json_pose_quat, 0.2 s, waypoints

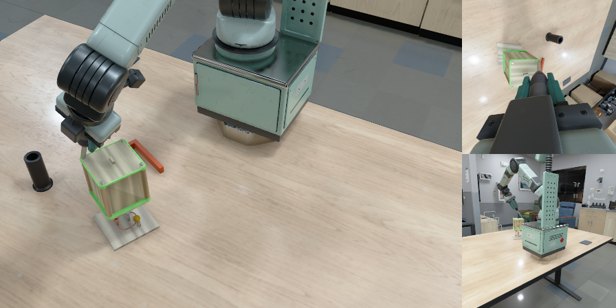R 507 -88 309, -22 -47 -86, -1 -88 48, 35. Camera 950 440 893, -63 -34 -70, -48 88 1
{"arm": {"position": [0.507, -0.088, 0.309], "rotation": [0.247, 0.962, -0.035, -0.107], "gripper": 0.035}}

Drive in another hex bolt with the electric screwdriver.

{"arm": {"position": [0.507, -0.088, 0.310], "rotation": [0.244, 0.963, -0.035, -0.107], "gripper": 0.000}}
